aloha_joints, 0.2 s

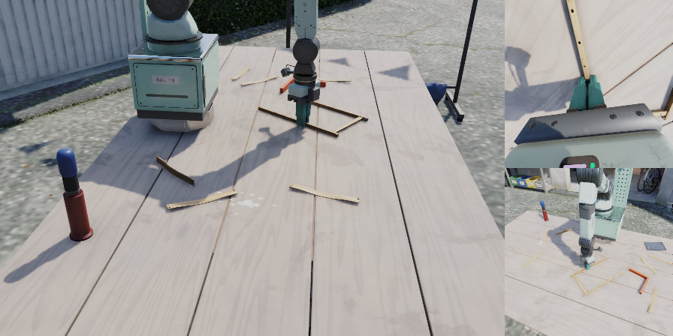R joints -5 55 -1 122 10 3 31, 374 0 14, 0 0 -100, 59 81 0, 8. Camera 402 -1425 634, -11 87 -48, 99 13 0
[-0.090, 0.960, -0.011, 2.128, 0.167, 0.056, 0.545, 0.08]

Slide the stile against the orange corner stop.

[-0.107, 0.966, -0.012, 2.086, 0.107, 0.091, 0.483, 0.00]
